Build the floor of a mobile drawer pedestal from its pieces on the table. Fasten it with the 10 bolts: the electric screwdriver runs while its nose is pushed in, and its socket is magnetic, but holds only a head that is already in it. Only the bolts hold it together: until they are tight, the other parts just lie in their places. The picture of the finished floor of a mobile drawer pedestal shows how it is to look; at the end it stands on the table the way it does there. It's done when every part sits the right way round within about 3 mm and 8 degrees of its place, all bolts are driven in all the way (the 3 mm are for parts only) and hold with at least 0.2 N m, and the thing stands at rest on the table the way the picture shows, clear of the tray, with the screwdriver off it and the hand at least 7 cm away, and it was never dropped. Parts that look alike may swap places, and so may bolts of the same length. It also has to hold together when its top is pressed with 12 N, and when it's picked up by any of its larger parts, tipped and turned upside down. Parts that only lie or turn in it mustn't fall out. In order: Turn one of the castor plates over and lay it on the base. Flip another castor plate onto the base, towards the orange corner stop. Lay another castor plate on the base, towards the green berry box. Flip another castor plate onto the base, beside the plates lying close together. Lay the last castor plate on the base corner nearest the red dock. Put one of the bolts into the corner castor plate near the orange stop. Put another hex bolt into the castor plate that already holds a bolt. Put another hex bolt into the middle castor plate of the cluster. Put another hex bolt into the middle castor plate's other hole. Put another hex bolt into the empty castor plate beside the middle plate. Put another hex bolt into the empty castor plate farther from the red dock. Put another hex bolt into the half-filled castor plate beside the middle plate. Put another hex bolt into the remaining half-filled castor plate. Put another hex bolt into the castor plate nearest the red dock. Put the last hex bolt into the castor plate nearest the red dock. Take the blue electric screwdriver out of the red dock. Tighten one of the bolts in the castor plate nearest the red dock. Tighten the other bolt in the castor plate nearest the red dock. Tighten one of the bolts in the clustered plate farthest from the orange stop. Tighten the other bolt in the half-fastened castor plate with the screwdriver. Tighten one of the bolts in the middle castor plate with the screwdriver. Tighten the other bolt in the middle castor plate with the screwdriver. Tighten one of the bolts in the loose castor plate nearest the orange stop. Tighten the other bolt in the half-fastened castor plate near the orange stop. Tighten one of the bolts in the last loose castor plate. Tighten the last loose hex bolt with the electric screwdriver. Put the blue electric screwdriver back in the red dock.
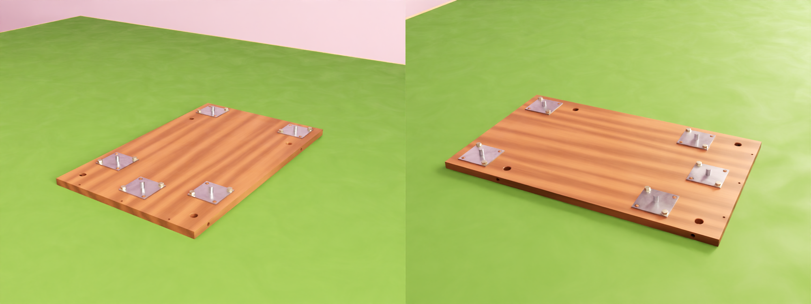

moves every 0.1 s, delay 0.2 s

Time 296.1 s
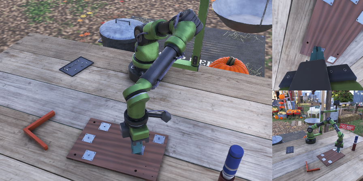C539 R500671382499600500472500596004e540592446

R509516486499502500500
R504517494e503513496
R501513498
R500507500
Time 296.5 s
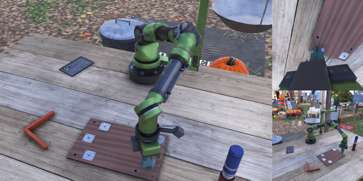C539 R507675373500600500477500597004e540600441

hold
hold
hold
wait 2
R500500500
